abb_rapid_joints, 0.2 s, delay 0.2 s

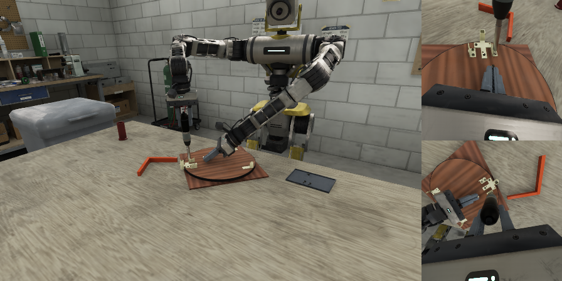R joints 99 34 -111 74 -76 78 -171, 531 -218 190, -3 2 -100, 45 -89 -3, 30. L joints 77 -2 -129 67 -12 -8 -71, 493 -153 34, 36 -70 -61, -90 -44 -2, 2. Torso joints 434. Base. Camera 1280 328 481, -80 -47 -37, -49 87 -4
T_ROB_R: MoveAbsJ [98.7,34.4,-111.2,73.6,-75.9,77.8,-170.8], vmax, fine, tool0;
T_ROB_R: g_MoveTo 30.2;
T_ROB_L: MoveAbsJ [76.8,-1.8,-129.0,67.0,-12.0,-7.6,-70.8], vmax, fine, tool0;
T_ROB_L: g_MoveTo 1.6;
Set_torso [433.7];
Set_base [0.0,0.0,0.0];

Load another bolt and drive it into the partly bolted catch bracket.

T_ROB_R: MoveAbsJ [98.4,33.7,-111.0,72.0,-75.3,78.7,-171.8], vmax, fine, tool0;
T_ROB_R: g_MoveTo 29.2;
T_ROB_L: MoveAbsJ [75.6,-3.6,-131.1,64.1,-10.8,-5.7,-70.3], vmax, fine, tool0;
T_ROB_L: g_MoveTo 0.0;
Set_torso [432.4];
Set_base [0.0,-0.1,0.0];
